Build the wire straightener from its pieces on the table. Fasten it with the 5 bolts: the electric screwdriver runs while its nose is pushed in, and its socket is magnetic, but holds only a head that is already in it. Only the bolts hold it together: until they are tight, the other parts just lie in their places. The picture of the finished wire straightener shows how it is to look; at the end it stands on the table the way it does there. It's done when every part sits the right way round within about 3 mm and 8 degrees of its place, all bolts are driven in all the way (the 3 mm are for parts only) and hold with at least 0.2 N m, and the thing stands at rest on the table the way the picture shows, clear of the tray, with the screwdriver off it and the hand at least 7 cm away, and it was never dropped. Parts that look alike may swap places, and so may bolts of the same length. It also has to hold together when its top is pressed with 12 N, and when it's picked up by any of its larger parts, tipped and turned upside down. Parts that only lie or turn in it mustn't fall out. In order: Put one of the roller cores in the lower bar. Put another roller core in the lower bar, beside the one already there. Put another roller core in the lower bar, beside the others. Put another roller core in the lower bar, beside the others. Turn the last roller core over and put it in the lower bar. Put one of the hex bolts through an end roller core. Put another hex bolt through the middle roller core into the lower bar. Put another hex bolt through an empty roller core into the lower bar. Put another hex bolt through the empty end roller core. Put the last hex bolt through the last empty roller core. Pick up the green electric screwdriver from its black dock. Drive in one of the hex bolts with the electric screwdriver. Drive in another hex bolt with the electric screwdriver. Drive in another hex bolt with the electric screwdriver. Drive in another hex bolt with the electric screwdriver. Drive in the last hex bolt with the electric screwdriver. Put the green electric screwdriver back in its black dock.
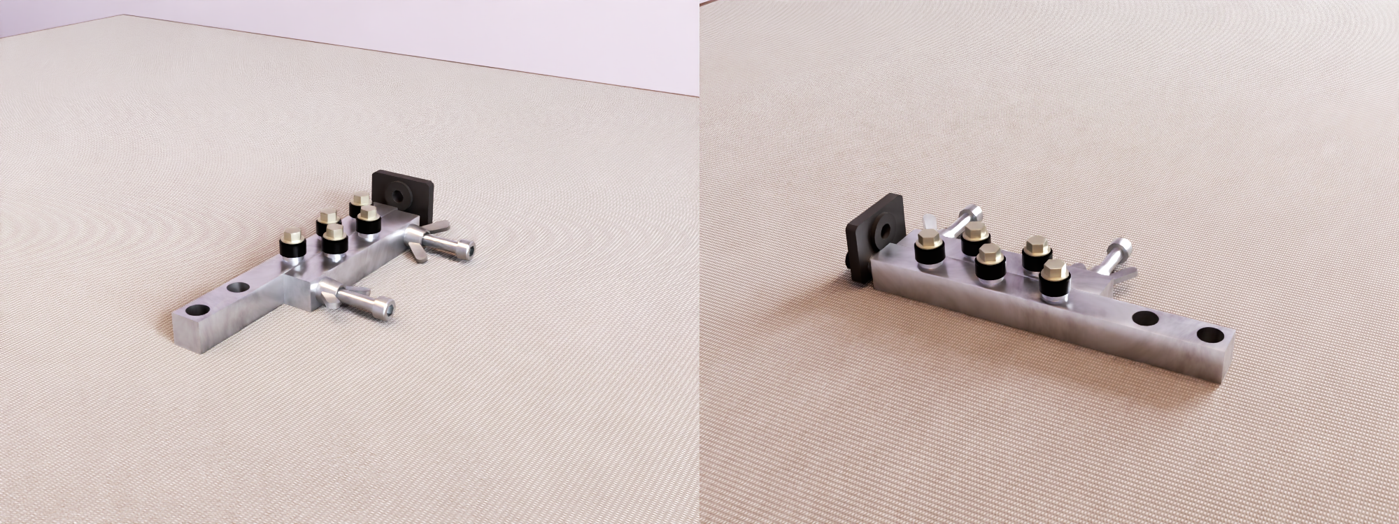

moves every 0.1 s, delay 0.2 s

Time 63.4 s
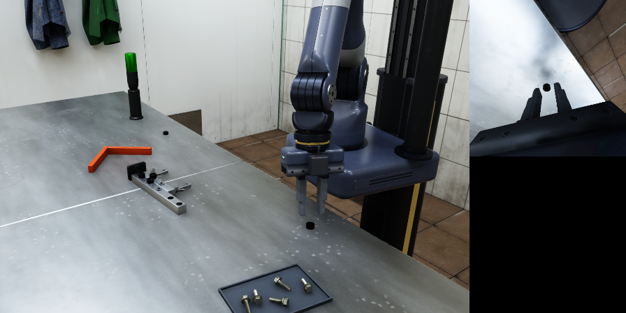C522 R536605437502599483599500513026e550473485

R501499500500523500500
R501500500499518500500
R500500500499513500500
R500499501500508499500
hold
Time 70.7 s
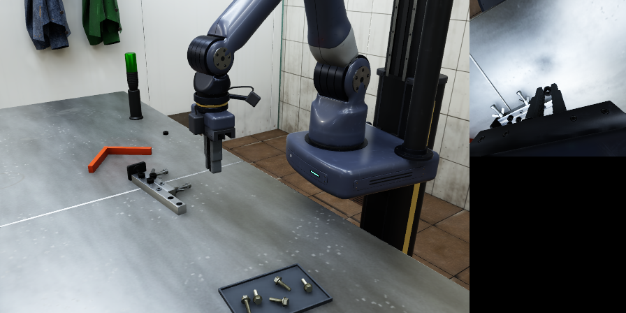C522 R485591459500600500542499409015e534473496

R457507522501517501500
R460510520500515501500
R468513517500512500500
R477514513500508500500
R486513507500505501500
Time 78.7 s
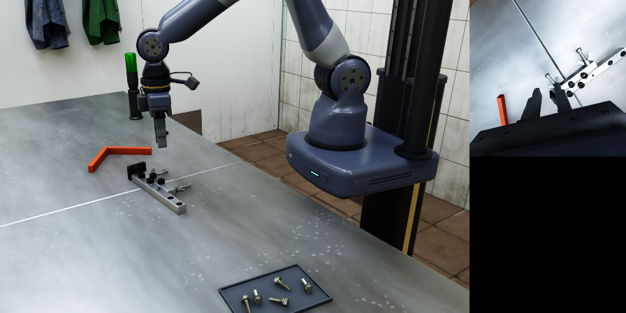C522 R454591498502600496532496405026e517478512

R495499547497481501500
R494500549497481502500
R495501548498481503500
R495503548498481504500
R495505548498481504500
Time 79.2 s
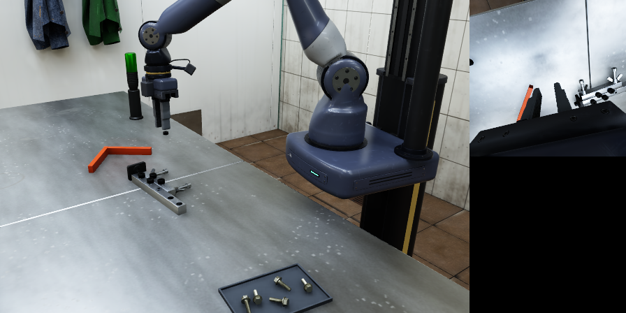C522 R450590524502600490562491422026e515479525

R495506548498481504500
R495508549498482504500
R495511549498484505500
R495514548499485505500
R496518542500487504500
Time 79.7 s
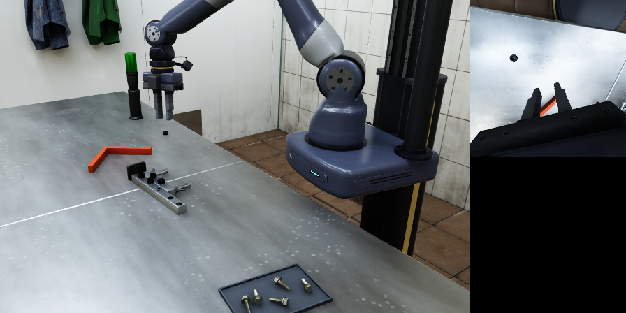C522 R447592550499599486586493449026e512483538

R497521532500490503500
R498520521500493503500
R499515511500496502500
R500509504
hold
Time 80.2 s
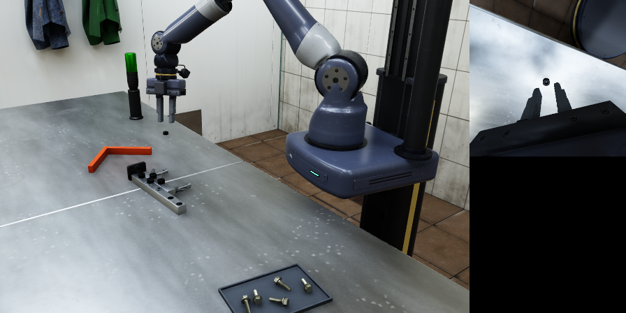C522 R445603570496598483595499468026e507491551

hold
hold
hold
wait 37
R501499499501499498496
R501500499504499494500
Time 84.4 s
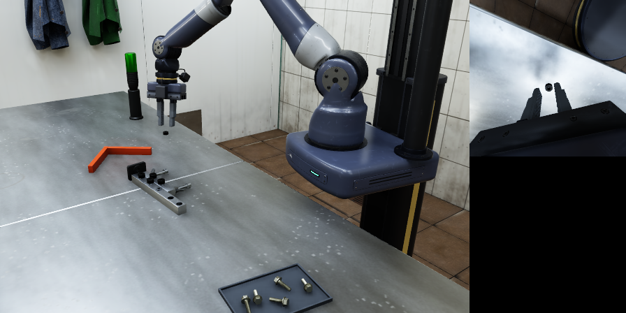C522 R445605571495598483595499470026e506493552

R500500499508499488500
R500500499514498482500
R501501499520498479500
R501500499526498479500
R500499499530497482500
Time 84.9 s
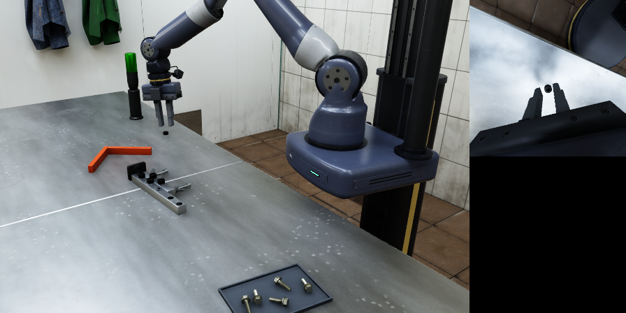C522 R445605571512599495595487471022e501496548

R500499499533496487500
R500500499535495492500
R501500499534494497500
R501500499531494501500
R501499499526493503500
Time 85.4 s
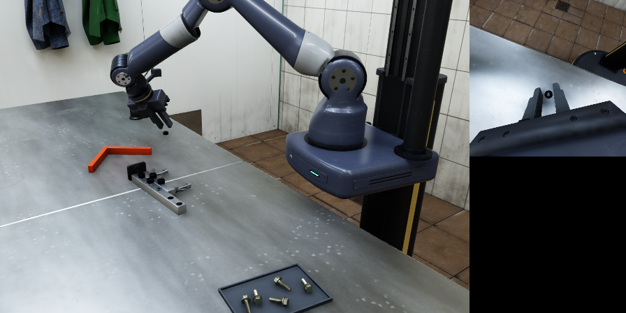C522 R445605571538579548591478465022e489506533

R501500499520494504500
R500500499514495504500
R500500499508497503500
hold
hold
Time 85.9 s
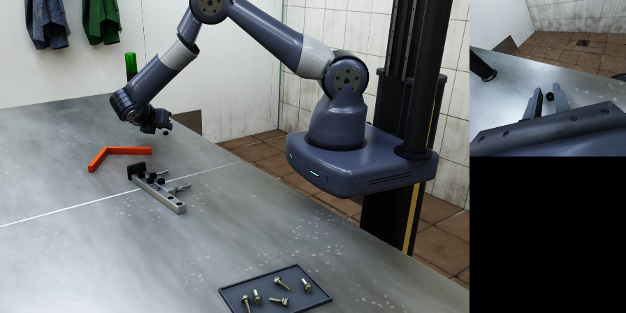C522 R445605570528552581595498469022e485511522

R501499501
hold
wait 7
R501501500
R502504501
R502506501
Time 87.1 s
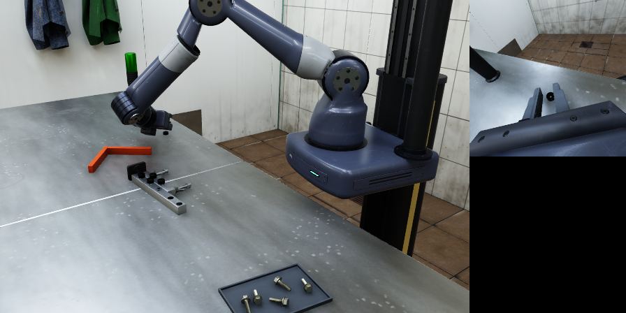C522 R445605570526550583595500470022e485512521

R501506501
R500505500501501500500
R501504500
hold
hold
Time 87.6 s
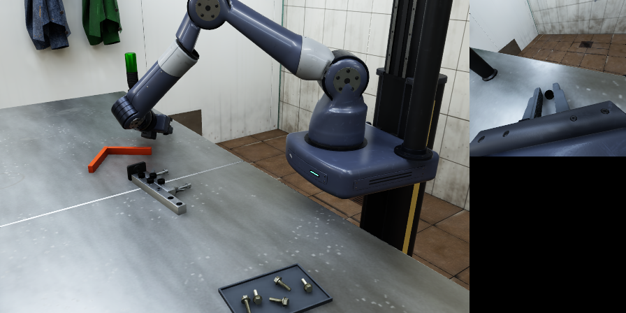C522 R445608570527549583595500469022e484514522

R501499500499500500477
hold
R501499500500500500500
hold
hold
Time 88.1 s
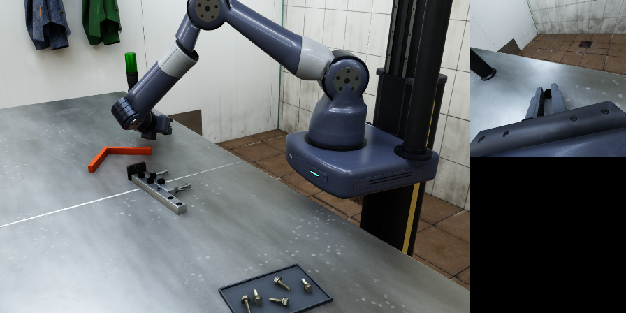C522 R445609570527550582595500469015e483514522

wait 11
R501499501496501498500
R501499501491503496500
R501498501483506495500
R501498500476508494500
R501498501470509495500
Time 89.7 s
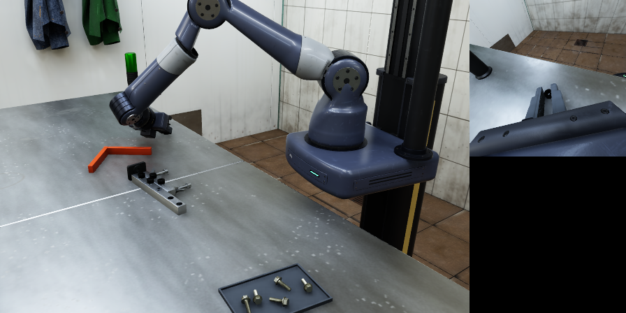C522 R445609570532556577594493467015e484514523

R501499501467508497500
R501499501466507502500
R502499500467506506500
R501499500467505511500
R500500500468504516500
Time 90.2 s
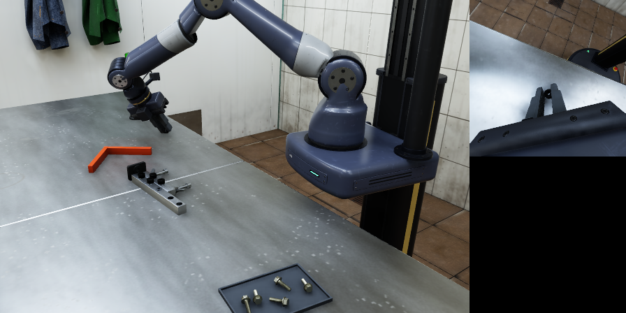C522 R445608571542586529588468466015e488510537

R501501500472504520500
R501503500476505523500
R500503500482505522500
R500503500487504520500
R500502499492503515500
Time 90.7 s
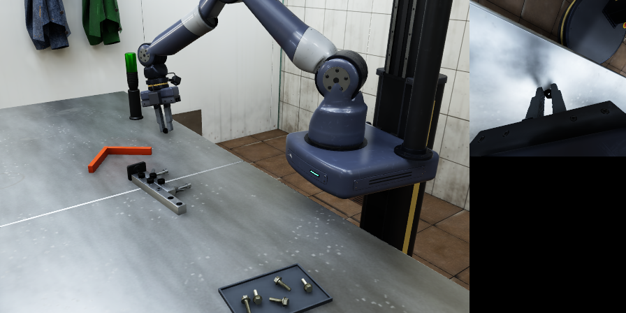C522 R445609571511597478595483473015e498502552

R501502499495502510500
R501501499497501506500
R501500499499500502514
R501500499500500500506
hold
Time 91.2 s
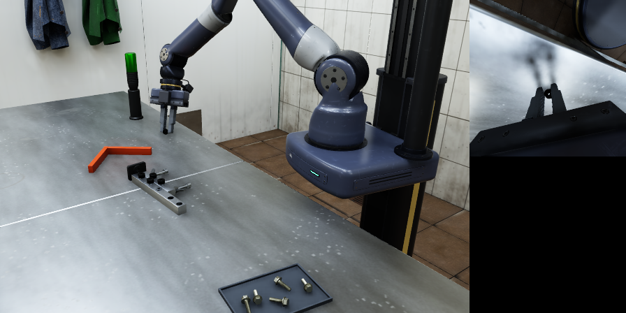C522 R445610570489594467595500470016e504498558

hold
hold
hold
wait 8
R500499500502500499500
R501498500506500498500
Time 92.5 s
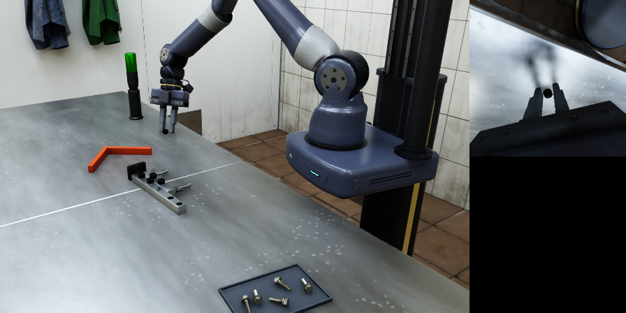C522 R445610570490594467595500470021e504498558

R501498500511500497500
R501499500518500494500
R501499500525500492500
R501498500530500490500
R501498499534500489500
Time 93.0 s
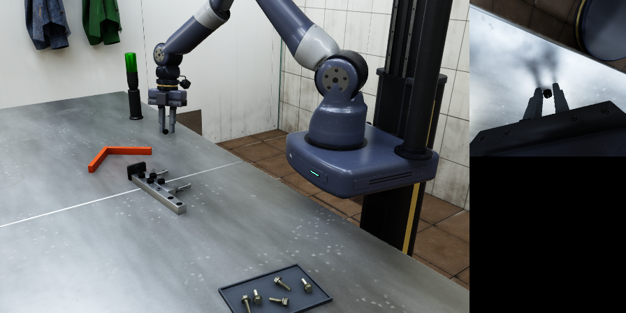C522 R445610571497599487595499470021e504495552

R500498499537499489500
R499498499538499488500
R499497500538500488500
R499497500535500489500
R500497499530500491500
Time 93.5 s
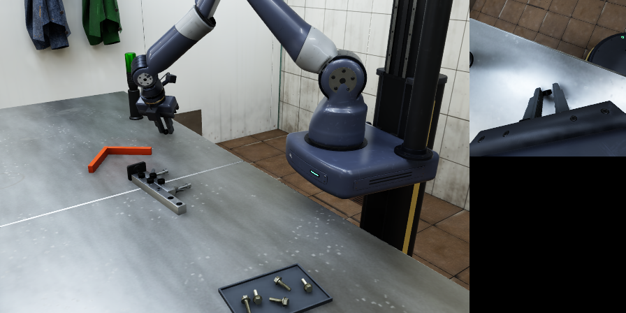C522 R445609570516586549595499470021e496497534

R501498499525500493500
R501498499518500495500
R501499500511500497500
R501499500505500498500
hold
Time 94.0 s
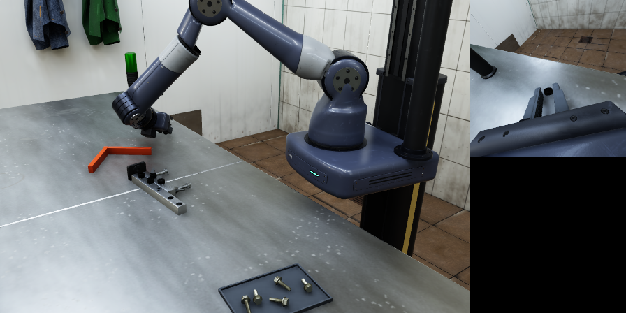C522 R445608570525552581595500470021e485512522

hold
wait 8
R501501500
hold
R501501500
R501501500500500500479
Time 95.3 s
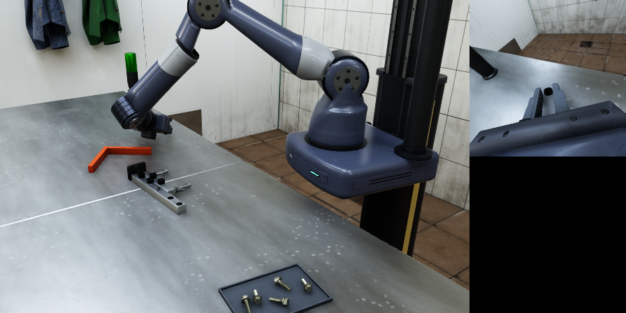C522 R445608570526550583595500470021e484514521

hold
hold
hold
hold
hold
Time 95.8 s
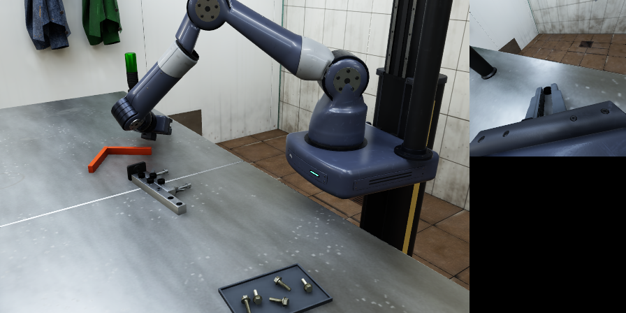C522 R445609570526550583595499470015e483514521

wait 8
R501494500
R501487499498501500500
R502479490494501499500
R504473478489500497500
R505472465484500495500
R505478458481500495500
R505482453478500495500
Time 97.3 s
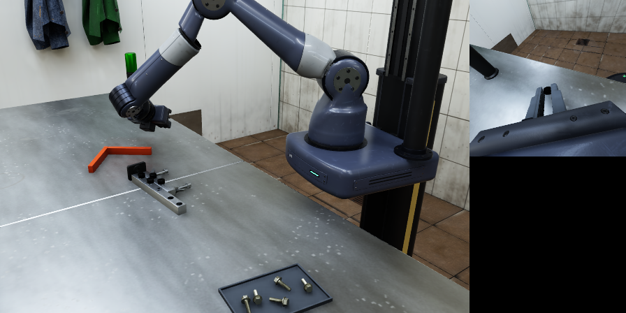C522 R446601565528557578595495470015e488506520

R506486450475500496500
R506489449473499497500
R506492449471498498500
R506494449471498500500
R506495449471498502500
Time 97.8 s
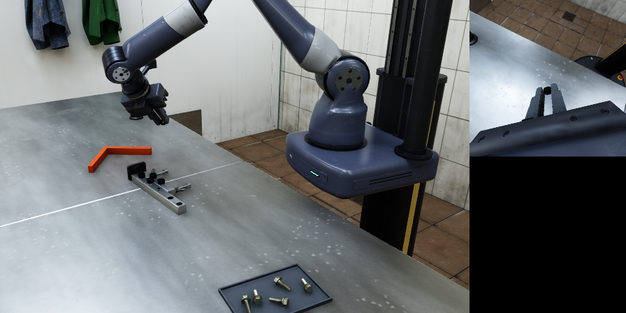C522 R448592540532581549594476478015e497494516

R506496448471498503500
R506497447471498505500
R506499446473498507500
R506501446474499508500
R507503447477500509500
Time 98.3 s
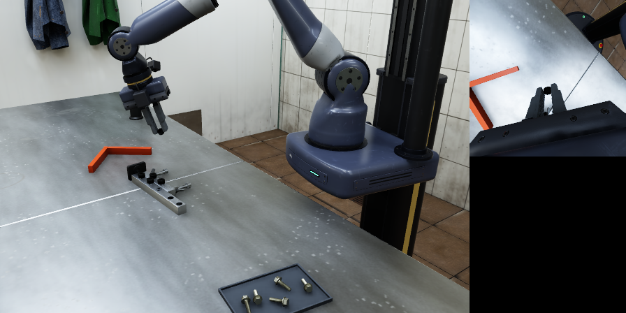C522 R451589512527596503596473496015e505486516

R507504447478501509500
R506506448481501509500
R506510450484502509500
R505512456488502508500
R504514466491502506500
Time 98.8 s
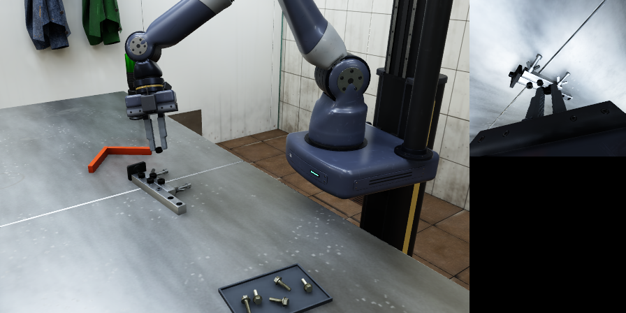C522 R454591483512593464599489505015e511482513

R503514477494501504500
R502513488496501502500
R501508496
hold
hold
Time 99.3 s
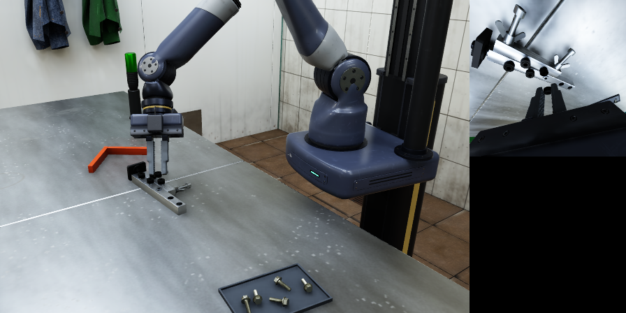C522 R456598467502587451600499504015e509484508

R501500501
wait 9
R500502500
R500507500
R500510500
R501509501
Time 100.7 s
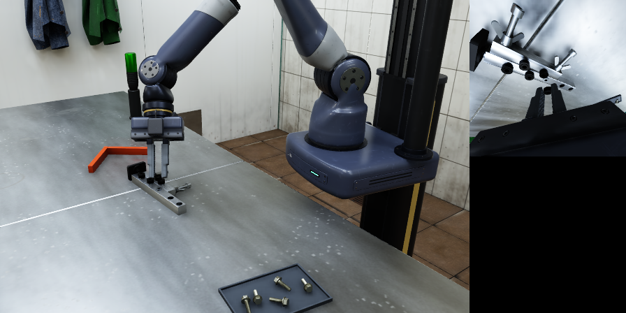C522 R456600467502587450600499503015e509484508

R501506501
R501504501
R500503501
R500502501
R500501500
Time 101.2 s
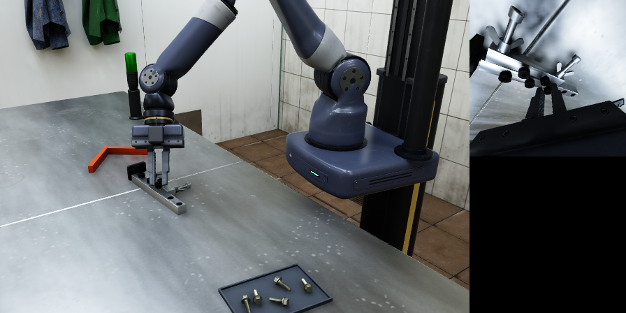C522 R456604467502587450600499503015e506487508

R501500500
R501500500500500500515
R501500500500500500506
hold
hold
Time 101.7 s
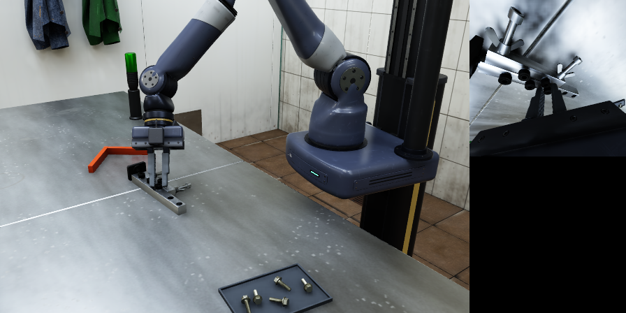C522 R456605467502587450600499503019e506487508

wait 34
R501496501
R501490501500500499500
R501484499502503495540
R501483496506508488540
R502485492509512484540
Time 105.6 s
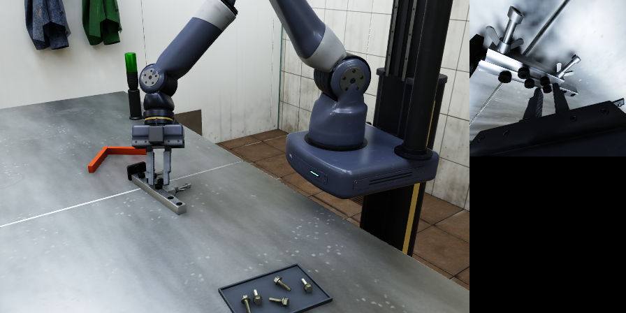C522 R456603467503587450600499503021e507486508

R503488491512514483540
R503490490516516483540
R503492490518518485540
R504493489520520489539
R504494489521521492500
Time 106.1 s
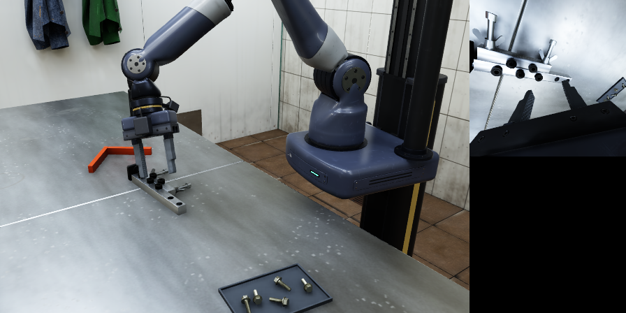C522 R457596463517592465594474479060e508486503

R504494488521522495500
R504495488522523498500
R504495488521522501500
R503495489517519503500
R503496491513515504500
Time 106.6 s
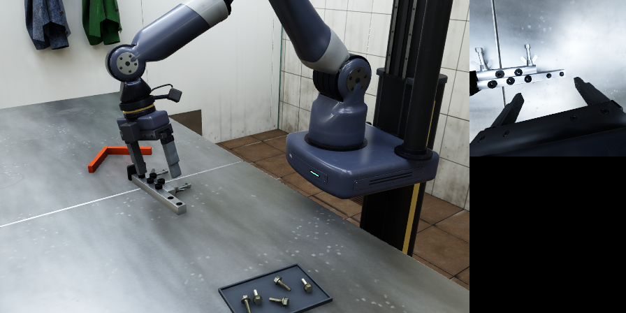C522 R459593456522597495573480435099e509489492

R503498494508510503500
R502498496504506502500
R501499499
hold
R501499501500500500500
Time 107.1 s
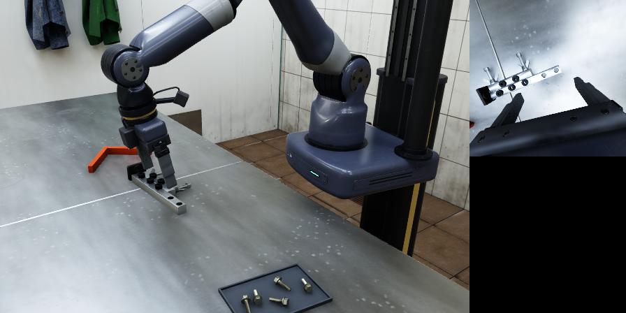C522 R460591452518598511556499417099e511491485

hold
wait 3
B498505500
B496515500
B492526500
B489536500
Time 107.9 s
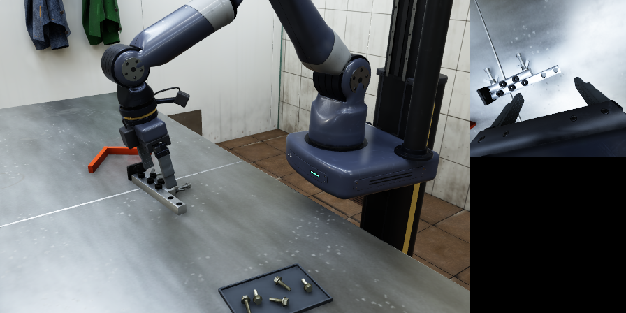C522 R460591451517598511555500417099e511491485

B487544500
B485551500
B483557500
B481561500
B480563500
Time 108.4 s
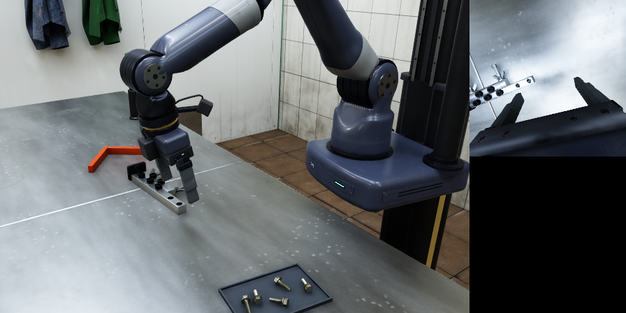C522 R474591435517598511555500417099e525491468

B480564500
B481564500
B482561500
B484555500
B486548500
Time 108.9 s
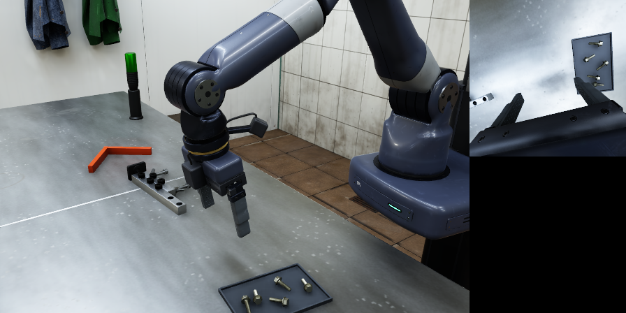C522 R496591407517598511555500417099e547491441

B488541500
B490530500
B493520500
B497510500
hold
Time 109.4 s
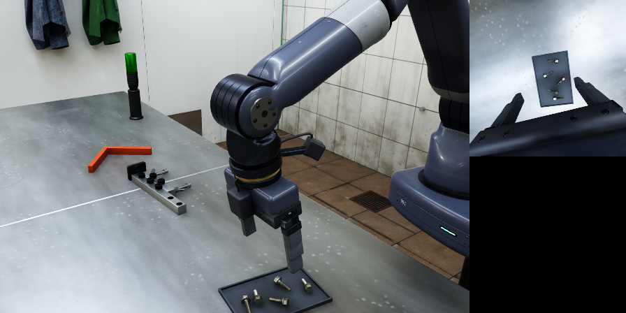C522 R513591387517598511555500417099e563491421

hold
hold
hold
hold
hold
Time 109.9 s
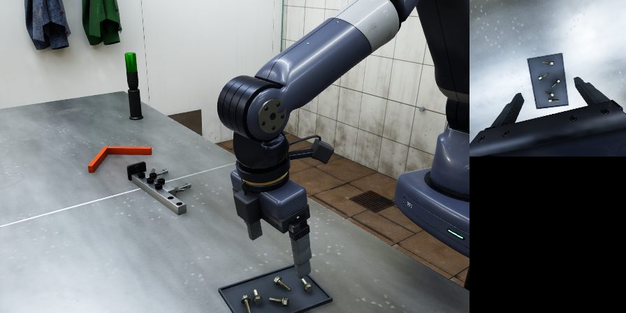C522 R514591385517598511555500417099e565491419

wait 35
R501500501500501500460
R502501503499506498460
R502503505498512495460
R503506507497521491460
R504507507497528488460
R503507507497532486460
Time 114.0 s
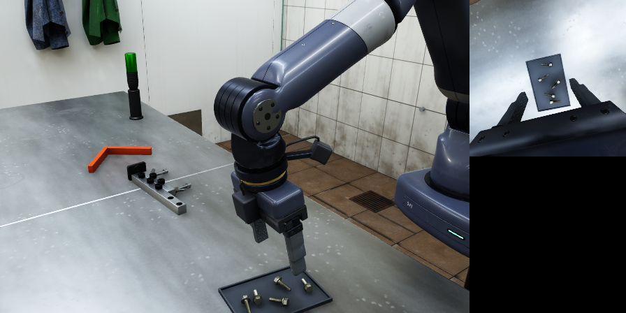C522 R514592386522597508547497412078e564492420

R503507506497534485460
R503508505497535484500
R502508505497535483500
R502508505497532482500
R502508504498531482500
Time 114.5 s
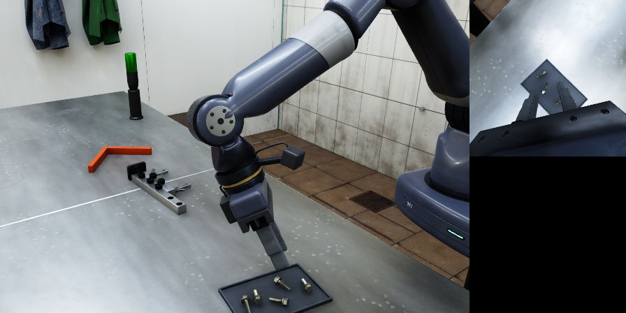C522 R516596389544588483487487402033e554497427

R501508503498528484500
R501507503498522486500
R501506502498515490500
R501505501499510494500
R501502500500505497500
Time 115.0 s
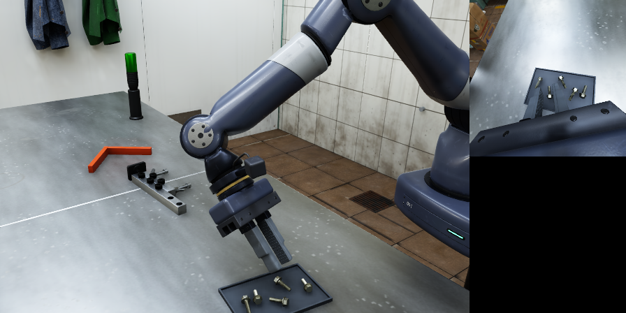C522 R516601391552572454436497423020e547503435

R501500501
hold
hold
hold
hold
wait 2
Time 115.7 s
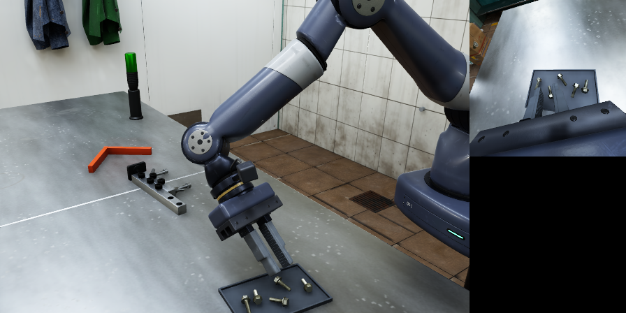C522 R516602391552568448429500430020e546504436

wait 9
R501504500499499500500
R501508499499498500500
R501509499
R501507500
R501505501
R500504501
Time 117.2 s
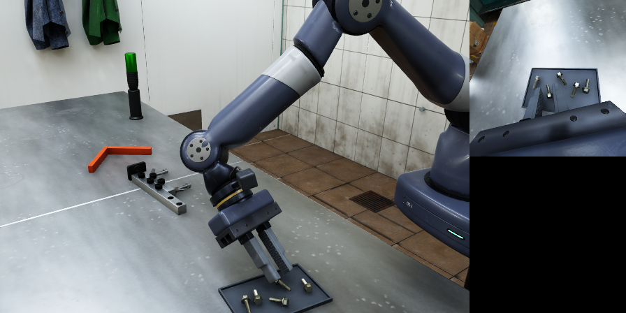C522 R517606391553568449430500428020e544506436

hold
R501501500
R501501500500500500479
R501500501
hold
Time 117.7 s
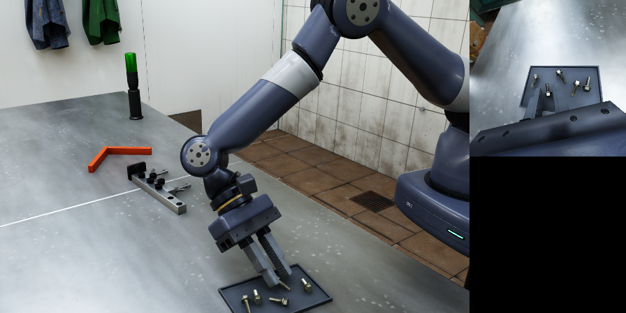C522 R516608391553568449430500428020e544508436

hold
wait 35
R501497500
R501489501
R499480504500500502500
R492471512501499506500
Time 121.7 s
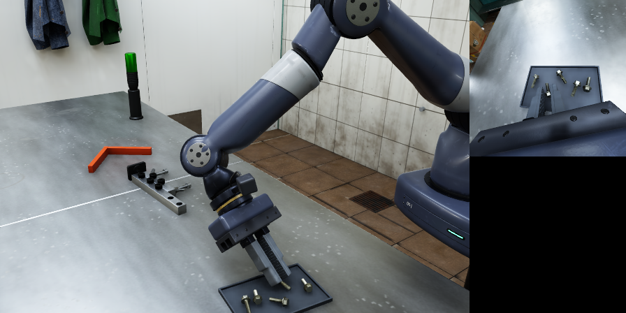C522 R517607391553568449430500428013e544508436

R485468522501499510500
R477471531501498513500
R471478537502498515500
R469483539503497518500
R469487540504496519500
